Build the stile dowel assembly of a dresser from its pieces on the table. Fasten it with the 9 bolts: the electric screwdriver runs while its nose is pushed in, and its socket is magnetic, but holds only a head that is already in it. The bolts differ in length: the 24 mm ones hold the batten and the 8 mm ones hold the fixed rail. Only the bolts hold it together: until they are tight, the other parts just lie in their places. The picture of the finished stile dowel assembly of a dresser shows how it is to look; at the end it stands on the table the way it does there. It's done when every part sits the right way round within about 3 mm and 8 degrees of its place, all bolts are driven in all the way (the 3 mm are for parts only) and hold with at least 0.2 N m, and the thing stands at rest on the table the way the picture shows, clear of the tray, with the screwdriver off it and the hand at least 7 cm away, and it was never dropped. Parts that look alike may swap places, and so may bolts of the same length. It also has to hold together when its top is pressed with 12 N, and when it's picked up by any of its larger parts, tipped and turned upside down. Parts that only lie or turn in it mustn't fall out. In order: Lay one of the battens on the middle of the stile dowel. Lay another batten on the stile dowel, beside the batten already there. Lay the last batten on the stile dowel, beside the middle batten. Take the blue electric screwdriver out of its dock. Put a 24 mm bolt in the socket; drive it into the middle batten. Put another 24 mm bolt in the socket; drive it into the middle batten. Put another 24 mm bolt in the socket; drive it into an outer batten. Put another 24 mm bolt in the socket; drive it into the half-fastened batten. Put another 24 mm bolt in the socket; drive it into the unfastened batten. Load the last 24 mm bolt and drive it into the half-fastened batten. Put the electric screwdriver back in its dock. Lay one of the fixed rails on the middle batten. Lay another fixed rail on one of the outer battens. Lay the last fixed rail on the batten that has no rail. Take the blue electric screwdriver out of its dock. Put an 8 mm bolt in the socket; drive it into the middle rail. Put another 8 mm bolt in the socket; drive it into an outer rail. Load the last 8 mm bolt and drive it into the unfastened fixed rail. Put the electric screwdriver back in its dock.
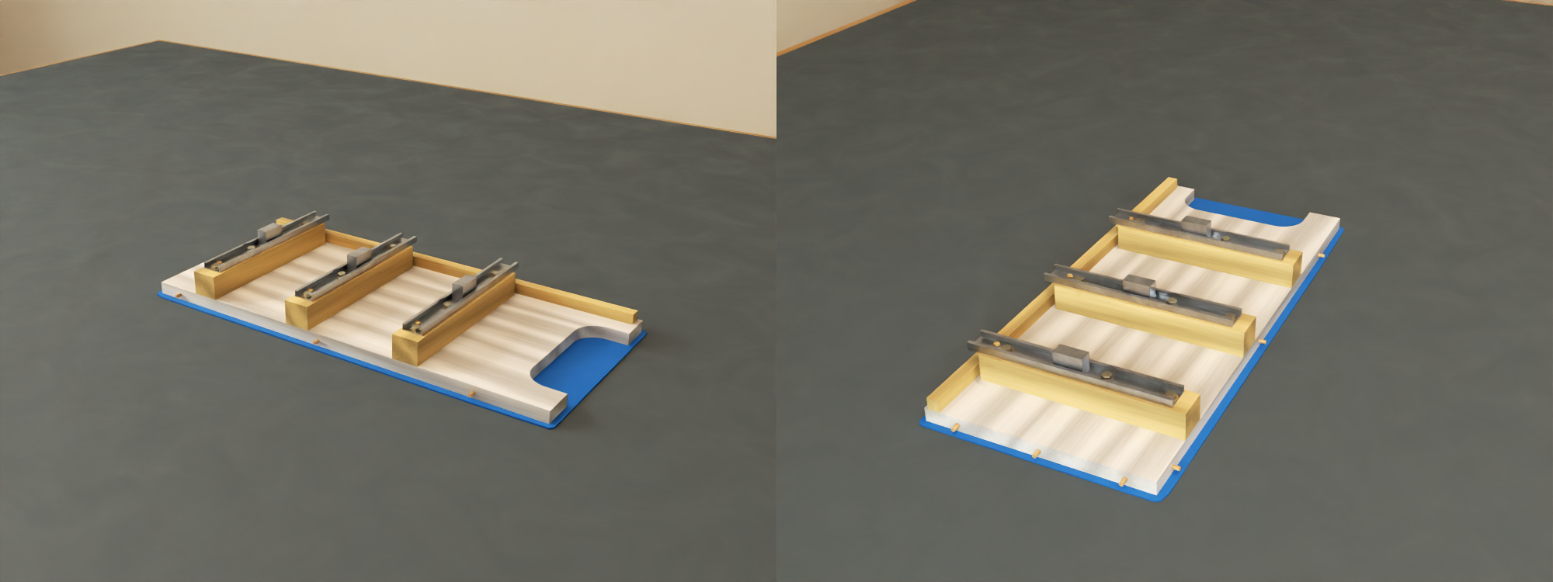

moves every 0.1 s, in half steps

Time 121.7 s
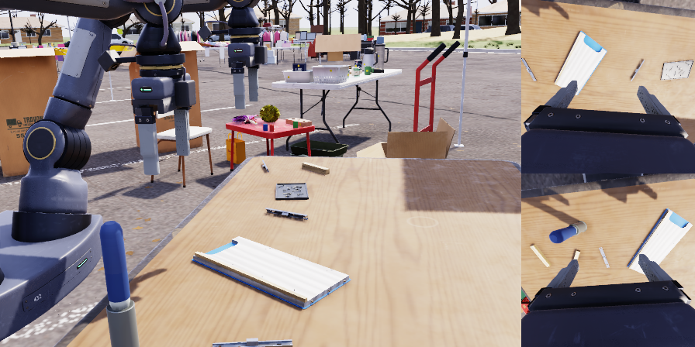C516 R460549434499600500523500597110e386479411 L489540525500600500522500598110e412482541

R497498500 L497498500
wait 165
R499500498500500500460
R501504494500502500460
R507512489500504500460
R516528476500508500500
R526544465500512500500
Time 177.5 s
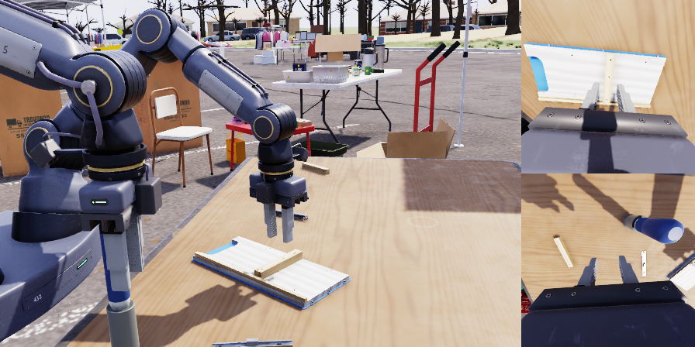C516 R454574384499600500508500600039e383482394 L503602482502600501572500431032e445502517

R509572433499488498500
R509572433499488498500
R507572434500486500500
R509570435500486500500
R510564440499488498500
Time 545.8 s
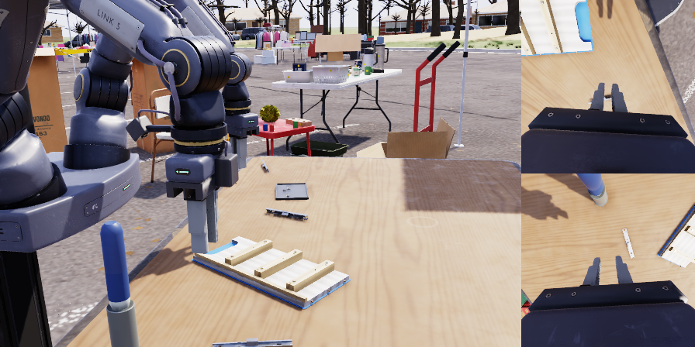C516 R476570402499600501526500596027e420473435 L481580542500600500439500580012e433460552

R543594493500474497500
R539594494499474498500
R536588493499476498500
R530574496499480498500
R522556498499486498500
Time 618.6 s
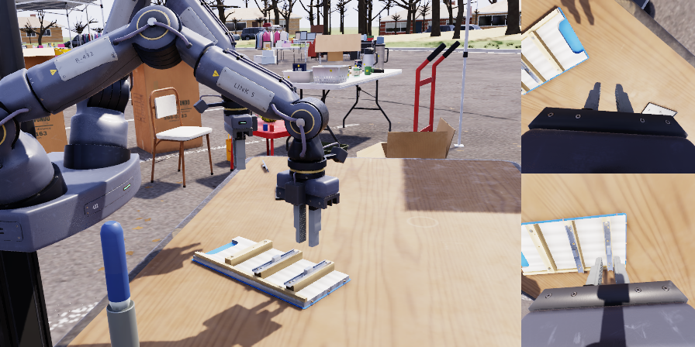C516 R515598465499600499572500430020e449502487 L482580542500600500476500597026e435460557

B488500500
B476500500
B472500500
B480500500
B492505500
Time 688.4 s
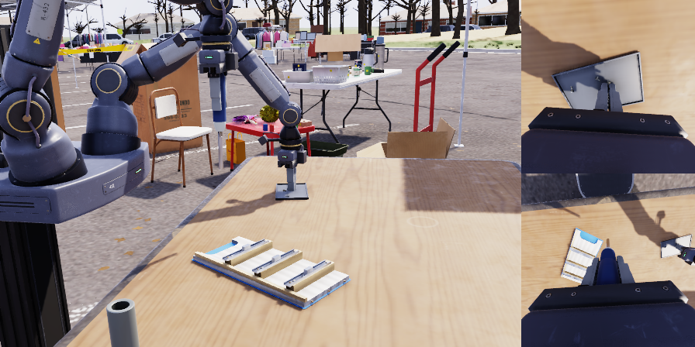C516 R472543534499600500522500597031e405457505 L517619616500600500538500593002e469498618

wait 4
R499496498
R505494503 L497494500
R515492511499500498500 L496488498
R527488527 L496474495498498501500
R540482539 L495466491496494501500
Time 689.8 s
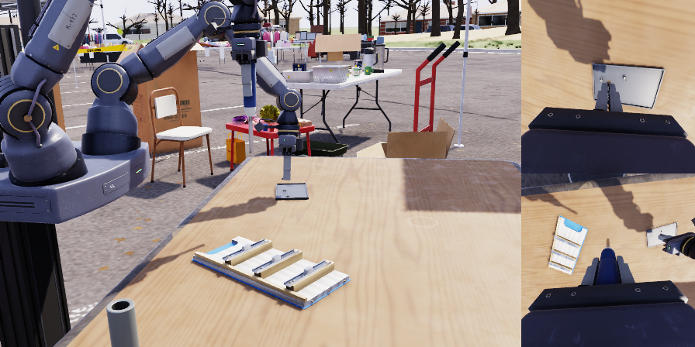C516 R490538550501600499522500597031e418465517 L512607604494597476504524597002e464492623

R518504519500500497500 L470470426461446528500
R508506506 L470468426462446532500
R501504502 L471468428461448535500
L471466431464450538500
L471468431465454542500
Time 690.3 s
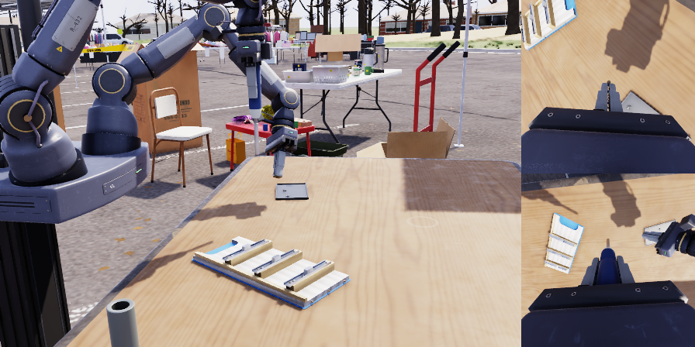C516 R492539552502600499522500597031e421467519 L505599586486580441451546574002e463493630

L471466431465458545500
L471464431466460549500
R496498498 L472464432467462551500
L472464432468466555500
L471464433469470557500
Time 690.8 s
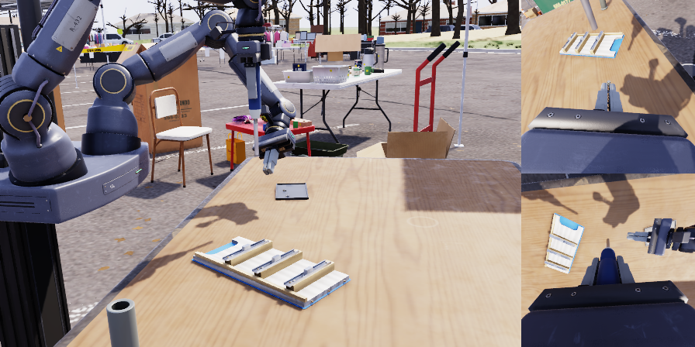C516 R492540552502600499522500597031e421467519 L499591570480553418415533541002e464498633

L472464435471476556500
L473464437473480551500
L478466443479486541500
L483474454486492524500
L486480462492496515500
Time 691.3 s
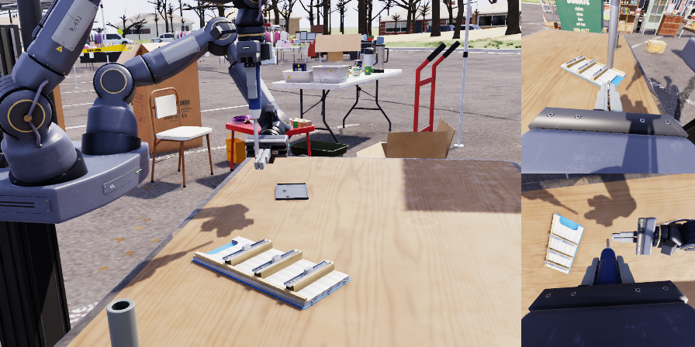C516 R492539552502600499522500597031e421467519 L493583554478526406403501523002e467503633

L492488475
L496492485
L496496493
hold
hold
L497498500
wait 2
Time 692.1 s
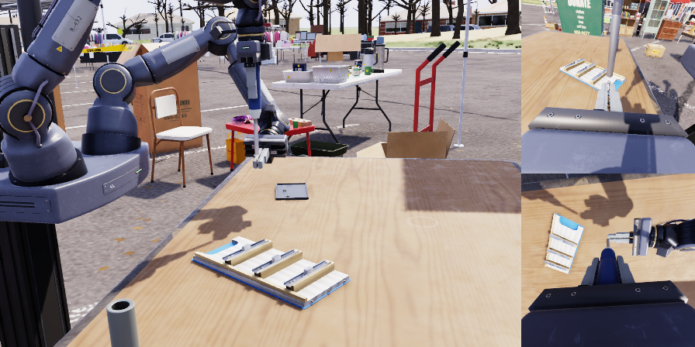C516 R492539552502600499522500597031e421467519 L492582552478525406403500523002e467503632

hold
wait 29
R497500497500518500500
R497506497500542500500
R497510497502562499500
R496510498502572499500
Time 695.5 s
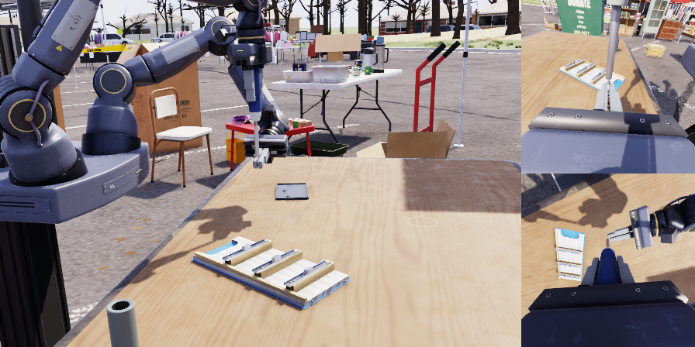C516 R492541552502600499546500589031e420467521 L492582552478525406403500523002e467503632

R495506497503568500500
R495504497503556500500
R496502498502538499500
R496500498500518500500
hold
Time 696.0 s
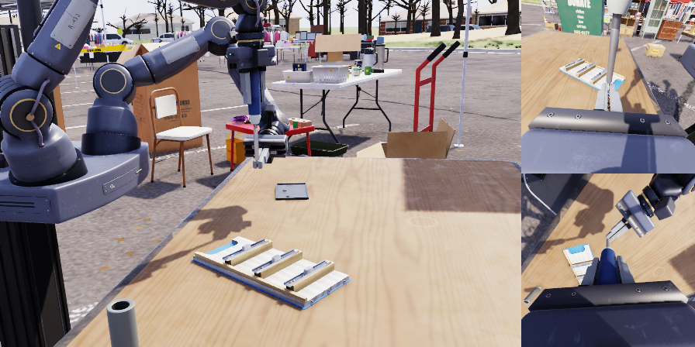C516 R492543552502600499579499561031e419466523 L492582552478525406403500523002e467503632

hold
R496498498
hold
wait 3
R496498498500490500500
R496498498500466500500
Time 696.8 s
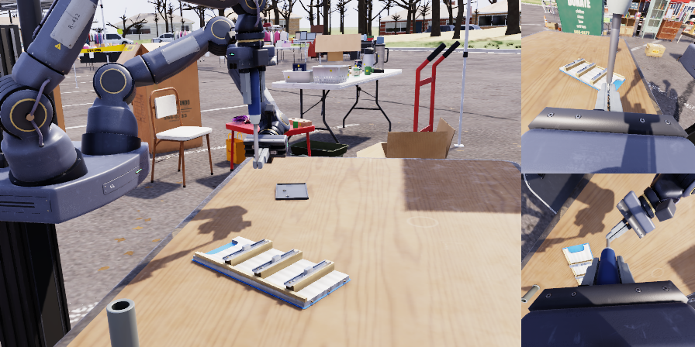C516 R492543552503600499576499565031e419466523 L492582552478525406403500523002e467503632

R499498498498446501500
R500498500498438501500
R500498500498438501500
R498498501498438501500
R497498503498436501500
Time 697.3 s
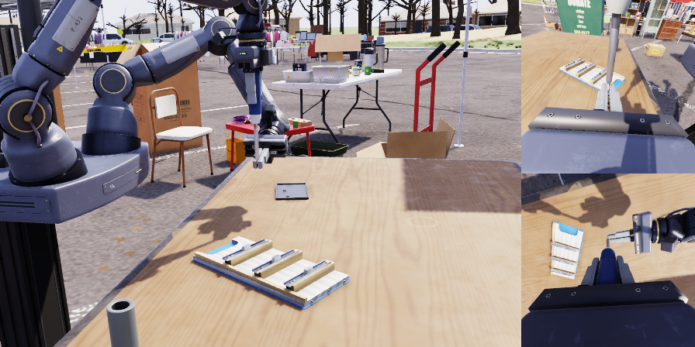C516 R492543552502600499530500595031e421467520 L492582552478525406403500523002e467503632

R496500501499438498500
R494498499500436500500
R496498498498436501500
R497498500498436501500
R498498501498438501500 L497498500500498500500
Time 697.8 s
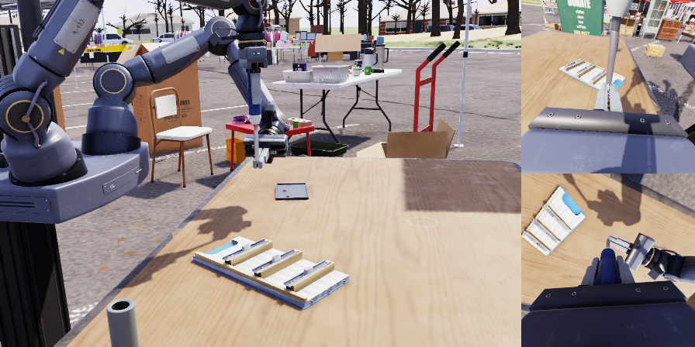C516 R492543552502600499479501598031e423468517 L492582552478525406403500523002e467503632

R496496501500458500500 L497498500
R496498498500502500500
R497498497502542499500
R497498497500562500500
R497498497501566502500
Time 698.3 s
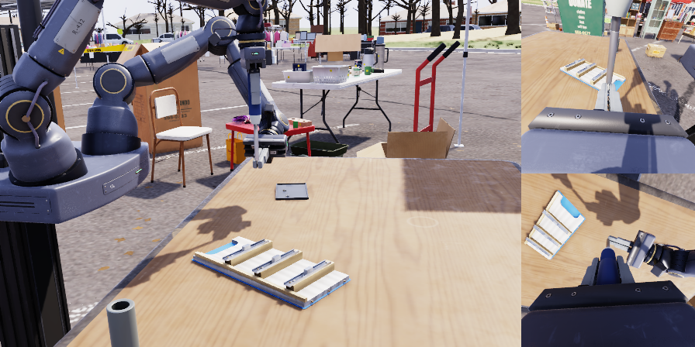C516 R492543552502600499493501600031e423468517 L492582552479524405402500522002e467503632

R497498497503564500500e494498521
R496498495502562499500
R496496495502564499500
R496496495502562499500
R496498495500562500500
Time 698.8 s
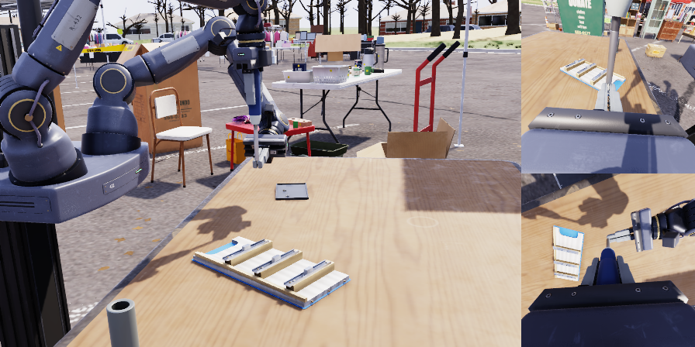C516 R492543552502600499547499588031e420467521 L492582552479524405402500522001e467503632

R497498497500564500500
R497498497500562500500
R495498497502552499500
R495498497502524499500
R497496497500500500500
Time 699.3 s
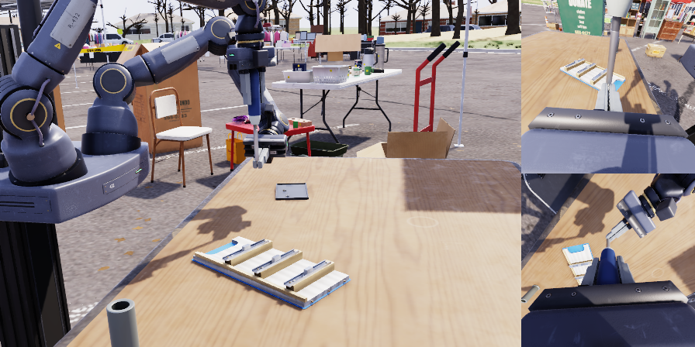C516 R492543552502600499577499564031e419466524 L492582552479524405402500522001e467503632

R499498498
hold
hold
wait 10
L499500498500500500514
L499500498500500500511
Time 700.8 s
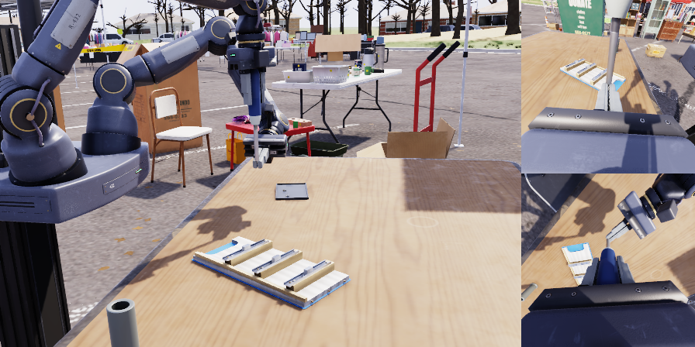C516 R492543552502600499575499566031e419467524 L492582552479524405402500522001e467503632

hold
hold
hold
hold
L497498500
L498498504
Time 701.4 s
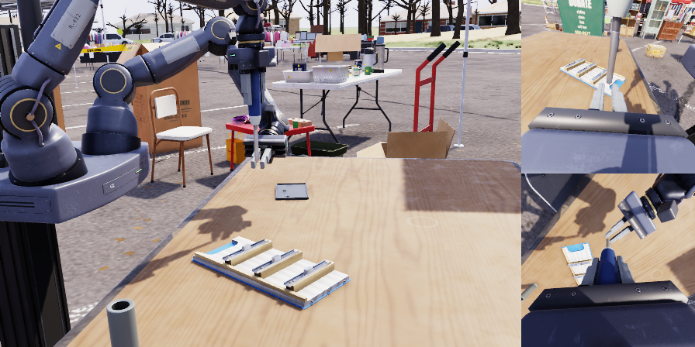C516 R492543552502600499575499566031e419467524 L492582552479524405402500522012e467503632

L499498511502500499500
R496494498 L505502525505502496500
R498492494 L509508539511504488497
R499494480500498500500 L515516558520508478507
R503500463500496500500 L521522569530510467500
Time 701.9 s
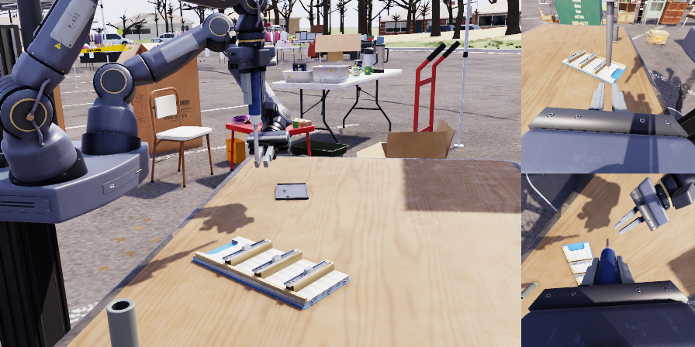C516 R492543549502600499575499566031e419466523 L495584562478536409404508526012e465500633

R509510443500494500500 L527530576542516457500
R514518426500490500500 L530536579550522453500
R516526413500488500500 L531536584552526454500
R517530411499488498500 L531536587554530455500
R516532406499488498500 L530534589553534458500
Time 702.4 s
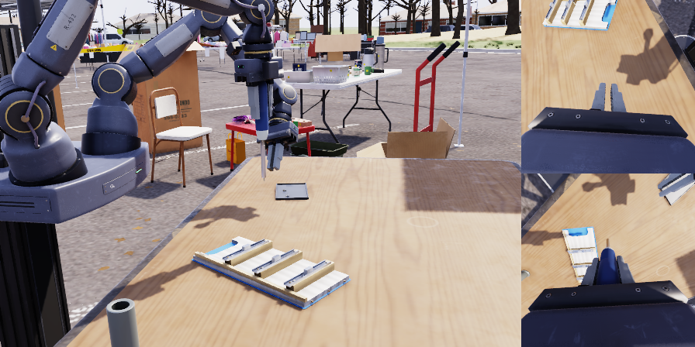C516 R496550530502600499568499573031e422467514 L503594584485578439420527554009e461490629

R516530406500488500500 L530532592555536462500
R514532405500490500500 L530532592556538467500
R514534405498488501500 L531532594555540469500
R514532405499488498500 L529532588553540476500
R517530402499488498500 L526532578549536480500
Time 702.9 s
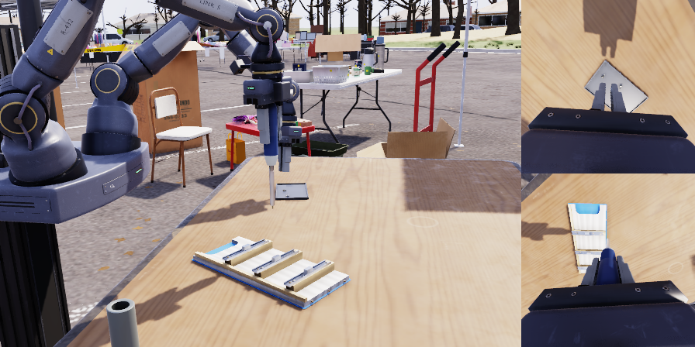C516 R501559505502600499560500580031e426470503 L512602608496599484451512586009e461486619

R519530401500488500500 L518532556538528486500
R518530409498488501500 L507530536525518492500
R519534419500490500500 L500526518513508497500
R516536432499492498500 L496518508
R509536451499494498500 L496510501
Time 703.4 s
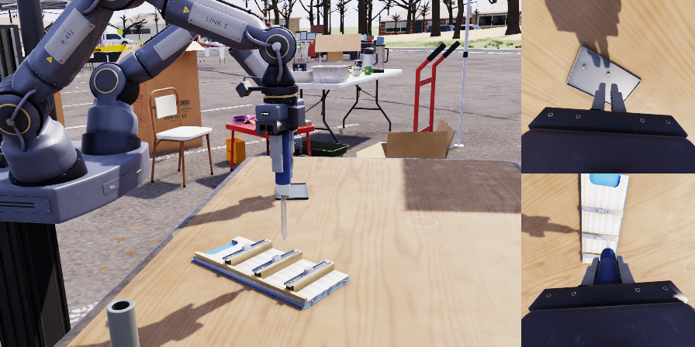C516 R506568484502600499553500585031e432477493 L514609614500600500461500592009e464489612

R504532471499496498500 L497502500
R500522487500498500500
R498512494
R497502500
hold
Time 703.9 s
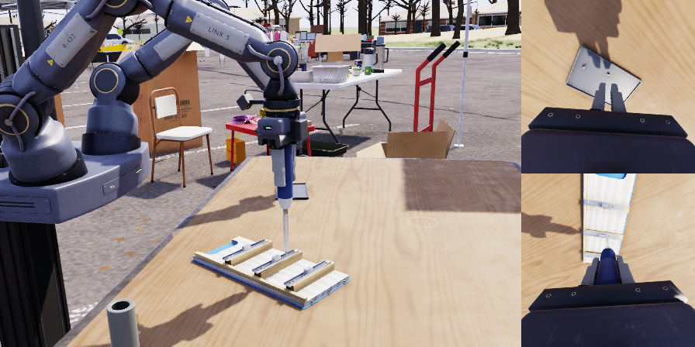C516 R506573482502600499552500586031e434480491 L514609614500600500461500592009e464489612

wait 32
R497498500
R496500501
R494502502
R491502505
R490504506
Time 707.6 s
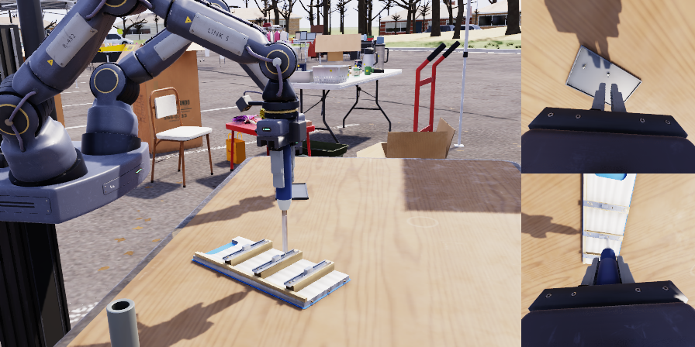C516 R505574482502600499552500586031e434480491 L514609614500600500461500592009e464489612

R491504505
R493506504
R497504503
R498502501
R500500500
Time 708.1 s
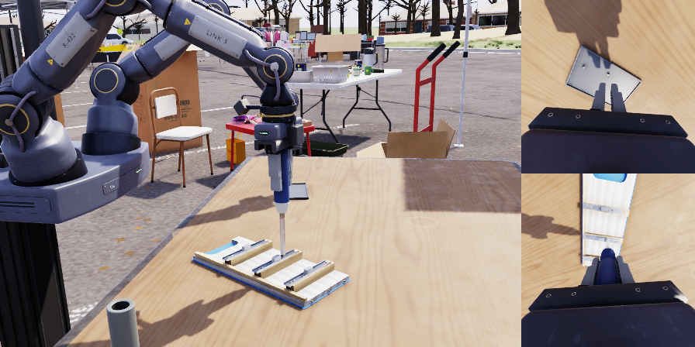C516 R504576483502600499552500586031e434480491 L514609614500600500461500592009e464489612

R497500500
hold
hold
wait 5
R497500500
R499504498
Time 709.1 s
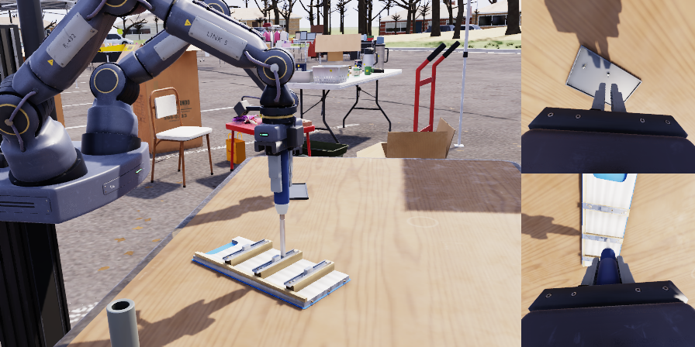C516 R504576483502600499552500586031e434480491 L514609614500600500461500592009e464489612

R499508498
R497508500
R497510500
hold
hold
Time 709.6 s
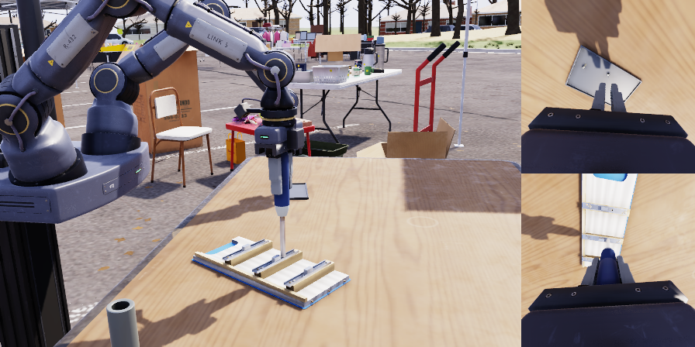C516 R505577483501600499552500586031e435481491 L514609614500600500461500592009e464489612

hold
hold
hold
R497506500
hold
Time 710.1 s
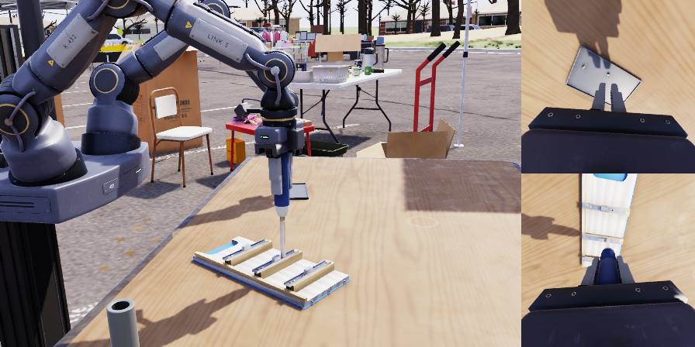C516 R505577483501600499552500586031e435481491 L514609614500600500461500592009e464489612

hold
R497506500
hold
R497508500
hold
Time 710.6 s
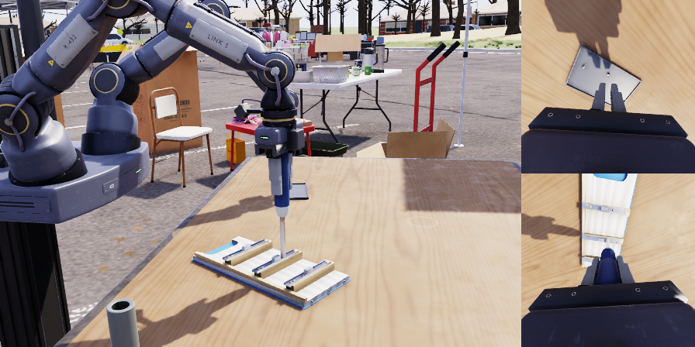C516 R505578483501600499552500586031e435481491 L514609614500600500461500592009e464489612

R497506500
hold
hold
R497506500
hold
